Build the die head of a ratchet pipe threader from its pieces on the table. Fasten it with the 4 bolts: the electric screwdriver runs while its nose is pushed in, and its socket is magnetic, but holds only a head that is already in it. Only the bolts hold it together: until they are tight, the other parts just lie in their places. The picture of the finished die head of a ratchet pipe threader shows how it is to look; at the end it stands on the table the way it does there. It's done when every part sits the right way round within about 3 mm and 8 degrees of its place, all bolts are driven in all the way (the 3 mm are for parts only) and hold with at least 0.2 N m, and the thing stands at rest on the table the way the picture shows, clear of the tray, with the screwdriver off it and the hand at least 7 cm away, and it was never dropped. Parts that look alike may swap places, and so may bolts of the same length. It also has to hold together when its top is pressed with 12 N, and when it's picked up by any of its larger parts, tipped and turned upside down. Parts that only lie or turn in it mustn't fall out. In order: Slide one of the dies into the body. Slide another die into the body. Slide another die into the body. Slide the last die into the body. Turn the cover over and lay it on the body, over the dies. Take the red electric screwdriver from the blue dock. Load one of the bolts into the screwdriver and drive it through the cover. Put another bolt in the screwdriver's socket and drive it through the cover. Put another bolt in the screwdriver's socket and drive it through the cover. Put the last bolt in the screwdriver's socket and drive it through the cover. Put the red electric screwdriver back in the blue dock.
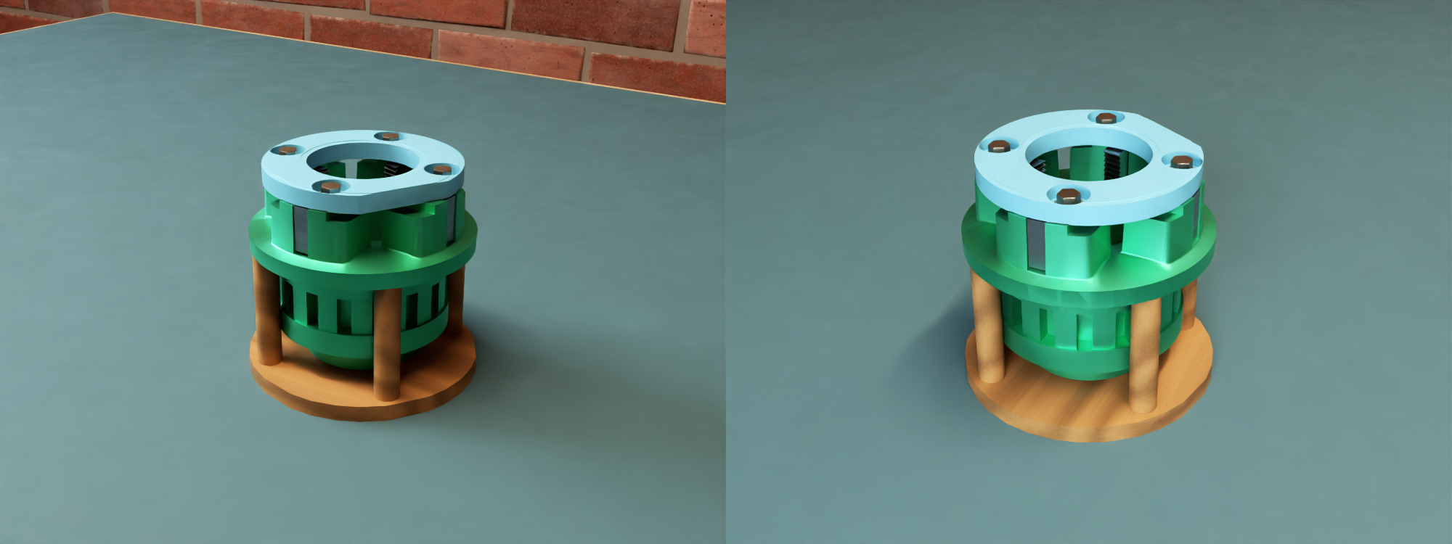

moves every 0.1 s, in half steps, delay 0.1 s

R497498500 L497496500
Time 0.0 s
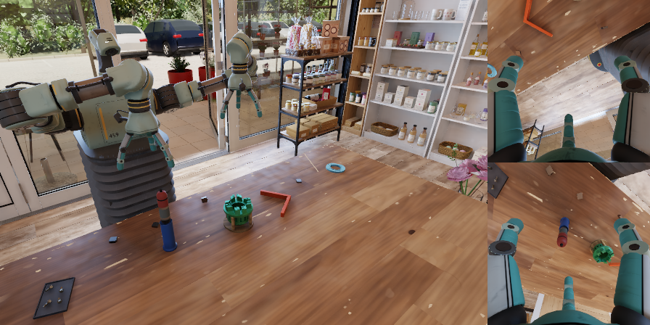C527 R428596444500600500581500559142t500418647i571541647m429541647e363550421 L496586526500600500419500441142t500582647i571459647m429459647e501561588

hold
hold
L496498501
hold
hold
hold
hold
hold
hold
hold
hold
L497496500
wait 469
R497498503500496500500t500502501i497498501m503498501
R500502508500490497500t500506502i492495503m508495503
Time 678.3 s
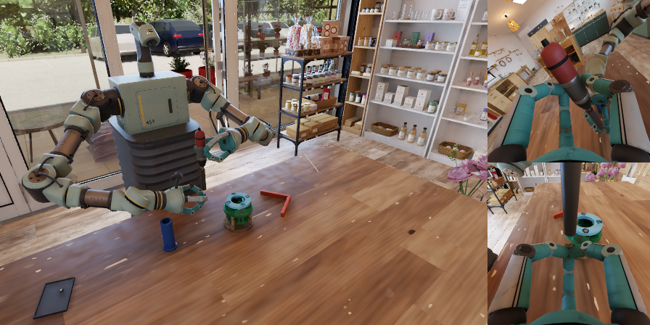C527 R465645461582530549532548418000t500491633i507504633m494503632e347614438 L467598460431503428428499569022t500529646i506488640m495487640e521625565

L499510504
L497508503
L496506501
L499508501
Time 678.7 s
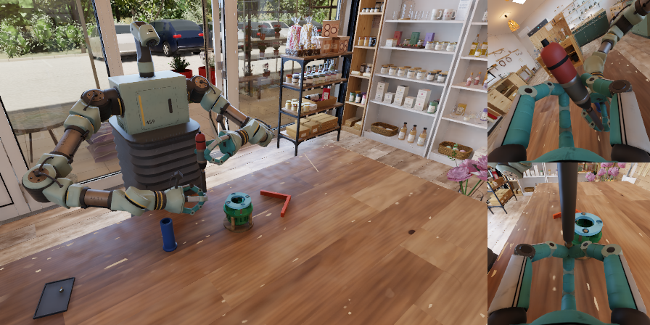C527 R465645461582530549532548418000t500491633i507504633m494503632e347614438 L467601460431503428428499569022t500529646i506488640m495487640e520627567

L499508501
L499508501
L499508501
Ri494495494 L499508501
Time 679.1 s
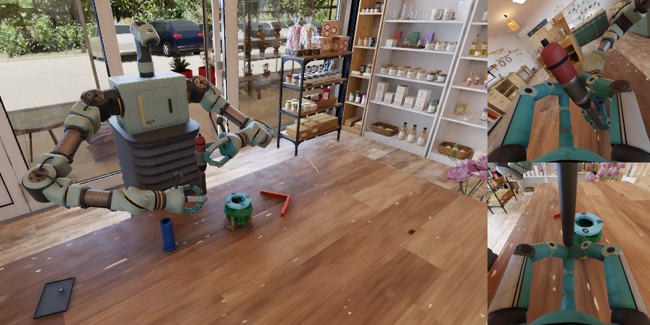C527 R465645461582530549531548418000t500491633i507505633m494503632e347614438 L467603460431502428428499569022t500529646i506488640m495487640e520628567

L499508501
L499508501
L497508503
hold
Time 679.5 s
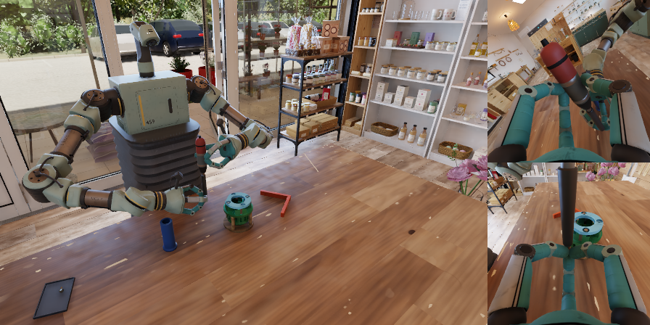C527 R465645461582530549531548418000t500491633i506506633m494504632e347614438 L467604460431502428428499569022t500529646i506487640m495488640e519629567

L497500503
L499496501
Ri496493494 L499490501
L497488503
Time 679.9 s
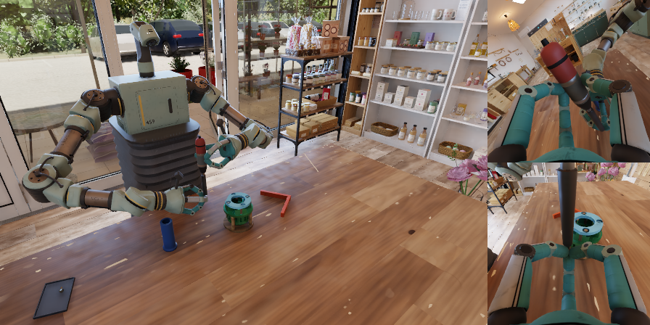C527 R465645461582530549532548418001t500491633i506506633m494504632e347614438 L467604460431502428428499569022t500529646i506488640m495487640e519629567

L497488503
hold
Ri495494495 L500492503
hold
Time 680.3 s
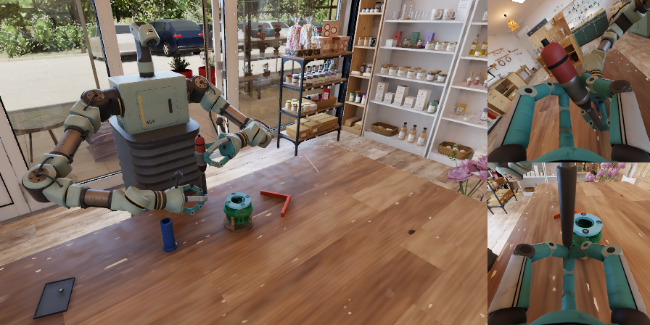C527 R465644461582530549532548418000t500491633i507505633m494503632e347613438 L467603460431503428428499569022t500529646i506488640m495487640e520628567

hold
hold
hold
hold
